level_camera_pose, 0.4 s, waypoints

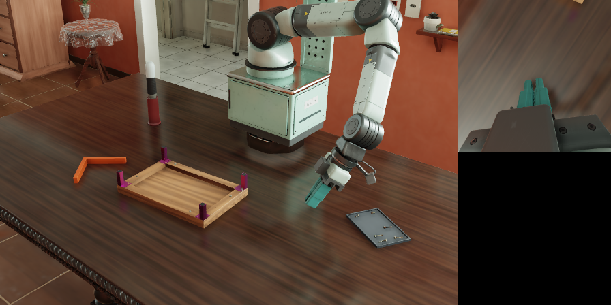R 211 761 1214, -51 86 -3, -4 1 100, 6. Camera 815, 0 46 89, 100 0 0
R553690554449586497496501600006

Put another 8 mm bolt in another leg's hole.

R519688558487599503528501596003
